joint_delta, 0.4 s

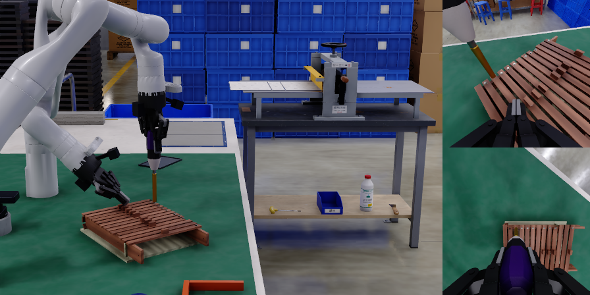R joints 30 41 -37 69 25 76 -30, 435 84 226, 2 1 -100, 57 -82 0, 34. L joints 61 41 -22 134 -84 -58 18, 346 34 86, 72 -1 -70, -9 -99 -8, 0. Camera 585 -1731 669, 2 97 -24, 100 -2 0

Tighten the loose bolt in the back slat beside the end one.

R500503501503500495499490 L498505500499502504501501
